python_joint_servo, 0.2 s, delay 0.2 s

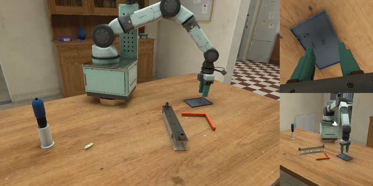R joints -104 62 -9 79 13 41 163, -86 534 74, -2 -2 -100, 96 28 -2, 45. Camera 911 387 472, -89 -21 -40, -24 97 2
arm.servo_j([-1.807, 1.076, -0.150, 1.377, 0.226, 0.721, 2.848])
arm.gripper.move(0.045)

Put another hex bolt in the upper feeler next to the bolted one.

arm.servo_j([-1.835, 1.115, -0.160, 1.357, 0.235, 0.681, 2.883])
